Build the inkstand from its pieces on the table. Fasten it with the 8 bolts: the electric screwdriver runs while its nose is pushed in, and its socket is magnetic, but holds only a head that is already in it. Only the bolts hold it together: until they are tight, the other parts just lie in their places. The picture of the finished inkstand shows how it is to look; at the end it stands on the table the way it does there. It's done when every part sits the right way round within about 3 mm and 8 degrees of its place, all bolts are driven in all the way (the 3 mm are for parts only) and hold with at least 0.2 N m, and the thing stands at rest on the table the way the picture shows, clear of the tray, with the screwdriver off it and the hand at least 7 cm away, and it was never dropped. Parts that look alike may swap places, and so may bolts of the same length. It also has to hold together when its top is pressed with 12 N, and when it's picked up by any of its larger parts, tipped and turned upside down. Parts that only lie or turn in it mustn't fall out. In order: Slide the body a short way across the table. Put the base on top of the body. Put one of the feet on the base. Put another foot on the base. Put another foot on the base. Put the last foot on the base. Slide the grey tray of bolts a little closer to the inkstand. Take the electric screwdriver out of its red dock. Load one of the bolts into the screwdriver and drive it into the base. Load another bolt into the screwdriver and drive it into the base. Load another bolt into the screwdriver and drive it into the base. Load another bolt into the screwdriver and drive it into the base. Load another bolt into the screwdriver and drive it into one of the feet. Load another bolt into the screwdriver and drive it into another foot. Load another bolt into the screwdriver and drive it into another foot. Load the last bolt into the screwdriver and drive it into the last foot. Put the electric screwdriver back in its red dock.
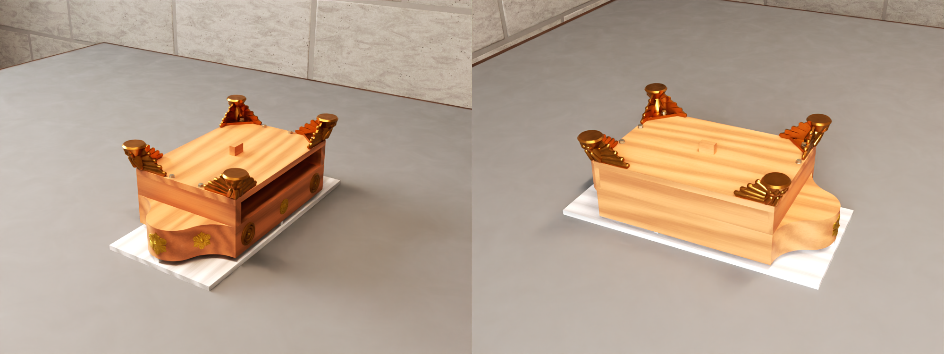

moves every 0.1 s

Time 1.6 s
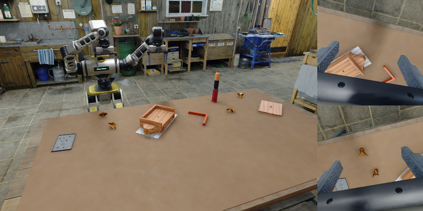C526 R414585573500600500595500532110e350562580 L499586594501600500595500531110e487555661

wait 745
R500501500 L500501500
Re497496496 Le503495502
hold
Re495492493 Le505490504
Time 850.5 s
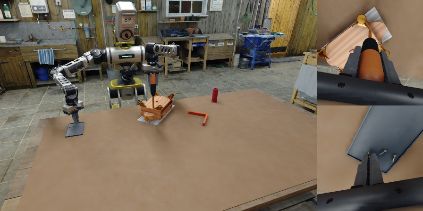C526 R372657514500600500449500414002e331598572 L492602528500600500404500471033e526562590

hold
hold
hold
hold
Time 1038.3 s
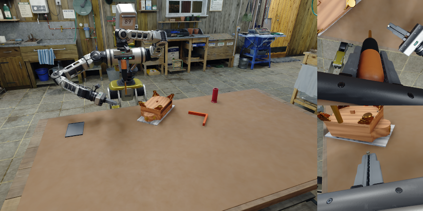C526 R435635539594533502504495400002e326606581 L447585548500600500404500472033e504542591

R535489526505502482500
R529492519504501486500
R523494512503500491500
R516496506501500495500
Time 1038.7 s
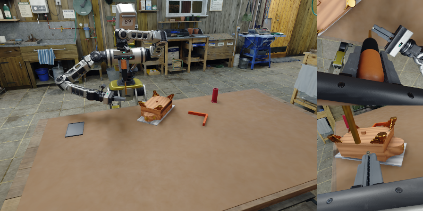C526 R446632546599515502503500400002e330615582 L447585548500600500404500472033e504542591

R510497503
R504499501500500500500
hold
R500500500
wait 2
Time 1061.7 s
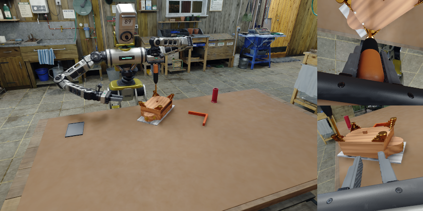C526 R440631546599515502502500400029e327614585 L495600580501600500404500472033e552554623

L500507500
hold
L500506500
hold
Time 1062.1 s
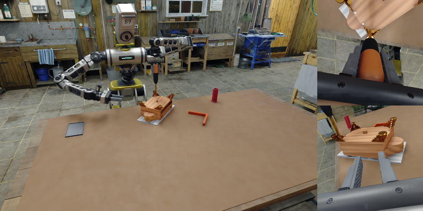C526 R440631546599515502502500400029e327614585 L495600580501600500404500472033e552554623

hold
hold
L500506500
hold
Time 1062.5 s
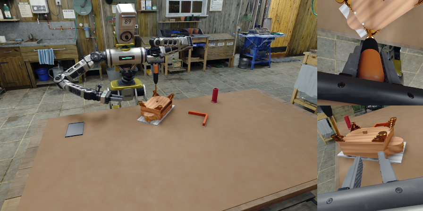C526 R440631546599515502502500400029e327614585 L495601580501600500404500472033e552554623

hold
L500506500
hold
hold
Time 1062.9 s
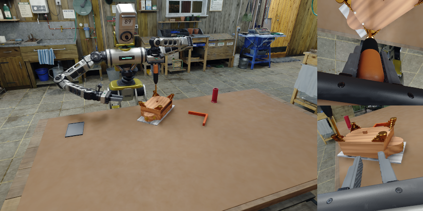C526 R440631546599515502502500400029e327614585 L495601580501600500404500472033e552554623

L500506500
hold
L500506500
hold
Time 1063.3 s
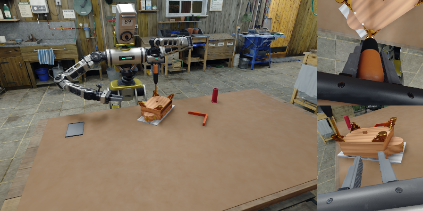C526 R440631546599515502502500400029e327614585 L495601580501600500404500471033e552554623

L500506500
hold
L500506500
hold
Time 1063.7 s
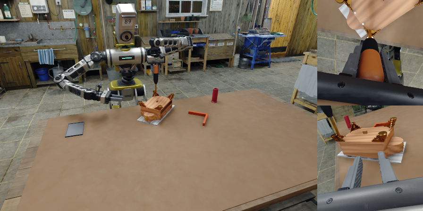C526 R440631546599515502502500400029e327614585 L495601580501600500404500471033e552554623

L500506500
hold
L500506500
hold
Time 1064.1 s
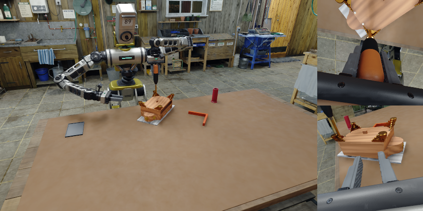C526 R440631546599515502502500400029e327614585 L495601580501600500404500471033e552554623

L500507500
hold
hold
hold
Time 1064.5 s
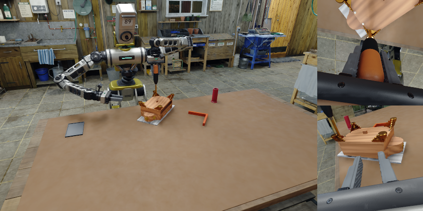C526 R440631546599515502502500400029e327613585 L495601580500600500404500471033e552554623

hold
Le503574469
hold
R500501499
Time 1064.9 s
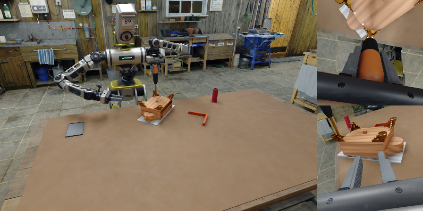C526 R440631546599515502502500400029e327613585 L495601580501600500404501472033e553567616

hold
hold
hold
hold
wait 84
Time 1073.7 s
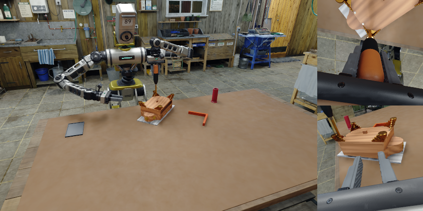C526 R440631546599515502502500400029e327613585 L495601580500600499404500471033e553572615

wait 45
L500505500
L500503500e502496504
L499497500e501488505
L499489500e500483505
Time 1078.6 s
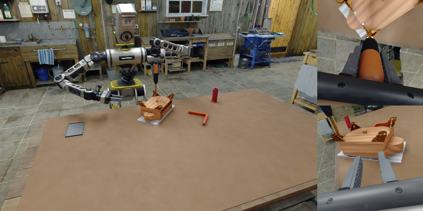C526 R440631546599515502502500400029e327614585 L495601580500600500404500471033e553569616

L500480500e499477506
L502470501e498470509
L508469502e499471515
L516473503e502476521
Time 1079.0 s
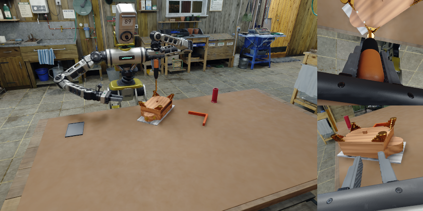C526 R440631546599515502502500400029e327614585 L496590580500600500404500472033e552559620

L528481504e507483529
L539489505e511493534
L546494507
L549494508e512506533
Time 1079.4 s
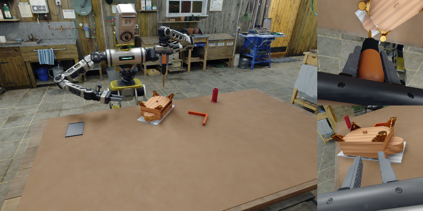C526 R440631546599515502502500400029e327614585 L512584582500600500404500471033e557556633

L550496507
L551498507
L553501508
L553501509e505509525
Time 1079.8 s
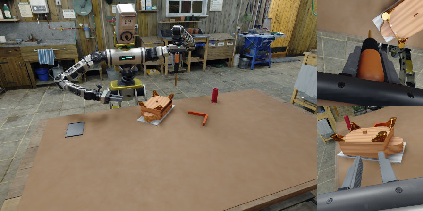C526 R440631546599515502502500400029e327613585 L534584586500600500404500471033e561561645

L551500508e502501524
L549498507e500498519
L549498506e499497515
L549498507e499497511
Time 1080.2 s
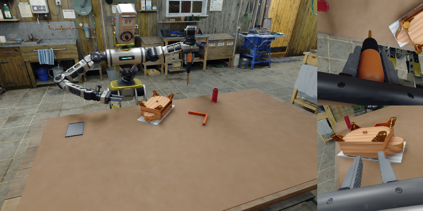C526 R440631546599515502502500400029e327614585 L553584589499600500404499471033e561561653

L549497508
L550496508e499496503
L550498508
L550498509
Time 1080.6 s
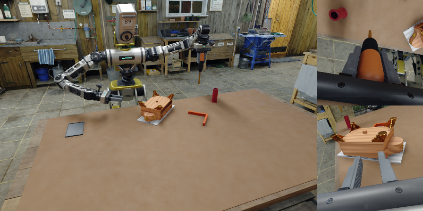C526 R440631546599515502502500400029e327613585 L577583593499600500404499471033e561560655

L550499509
L550497508
L547498506
L542501505e495488478
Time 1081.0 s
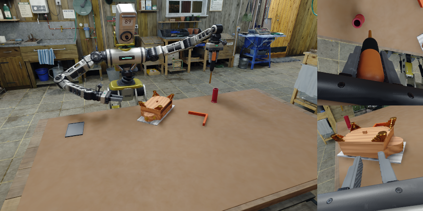C526 R441631546599515502502500400029e327613585 L598583597499600500404499471033e560558650

L532506503
L521510502
L510511501
L504508500
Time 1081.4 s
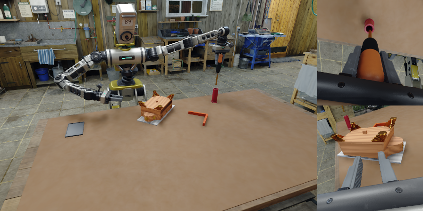C526 R441631546599515502502500400029e327613585 L608587598499600500404500471033e560557645

L500504500
hold
hold
hold
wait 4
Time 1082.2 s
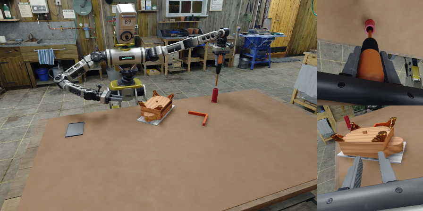C526 R441631546599515502502500400029e327613585 L609589598500600500404500471033e560558645

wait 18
L500500500
L499502500
L499506500
L500512501
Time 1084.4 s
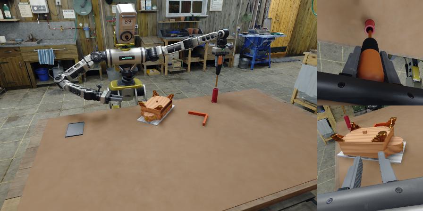C526 R440631546599515502502500400029e327613585 L608591598500600500404500472033e560558646

L501519502
L500525502
L500528500
L501530499
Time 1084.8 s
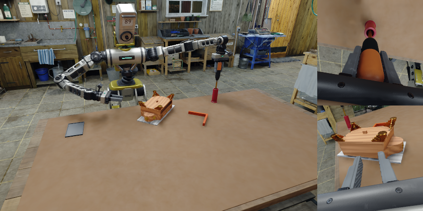C526 R441631546599515502502500400029e327613585 L609603598500600500404500471033e562564650

L501530499
L500531500
L499528500
L498522500
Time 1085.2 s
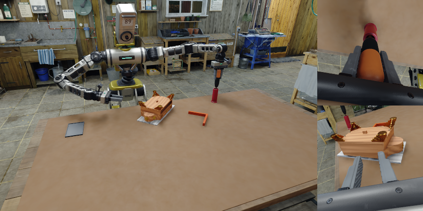C526 R441631546599515502502500400029e327613585 L609616598500600500404500471033e563569653

L498515500
L499509501
L499506501
L500503499
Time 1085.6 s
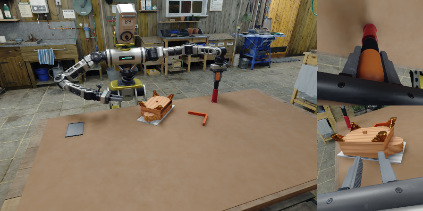C526 R441631546599515502502500400029e327613585 L608620598500600500404500472033e563571654

L500501499
hold
hold
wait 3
L500500499499500500514
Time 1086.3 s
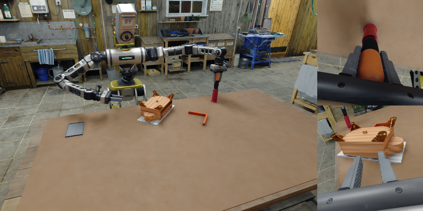C526 R440631546599515502502500400029e327613585 L608620598500600501404500471033e563571654

hold
L499500499499500500507
hold
L500500500500500500509
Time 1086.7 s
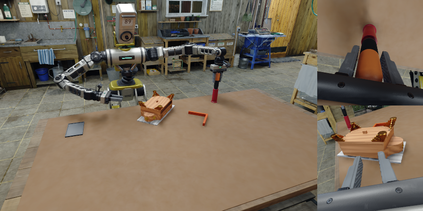C526 R440631546599515502502500400029e327613585 L608621598500600500404500472040e563571654

L501500500
L501499501500500500514
L500494501
L500488500
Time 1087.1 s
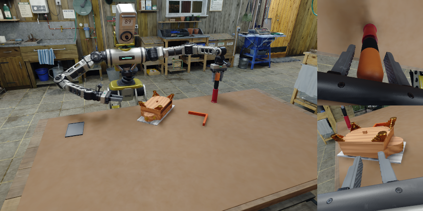C526 R440631546599515502502500400029e327613585 L608619598500600500404500472054e563571654

L500480500
L499472500e498488496
L499466499
L500462499500500500505
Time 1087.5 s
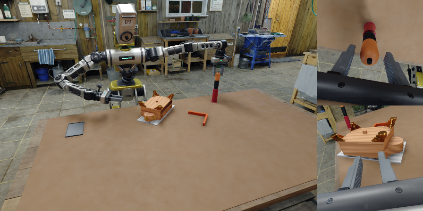C526 R440631546599515502502500400029e327614585 L608606598500600500404500472056e562566652

L501465500
L501470500500500500496
L500477500
L499484500
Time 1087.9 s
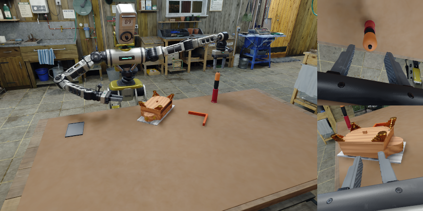C526 R440631546599515502502500400029e327614585 L608594598500600500404500471056e561561648

L499492500
hold
hold
hold
